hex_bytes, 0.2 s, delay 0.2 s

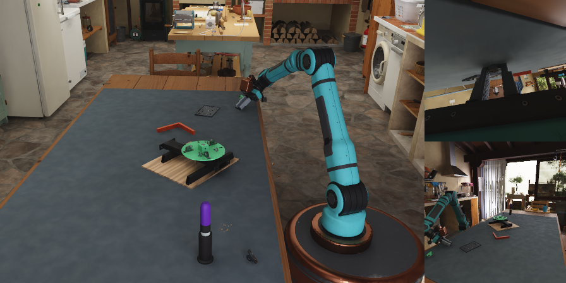R 163 829 2217, -68 59 -44, 54 0 -84, 21. Base. Camera 846, 0 43 90, 100 -1 0

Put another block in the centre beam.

7B47FD7D07FD89D804E40800800800
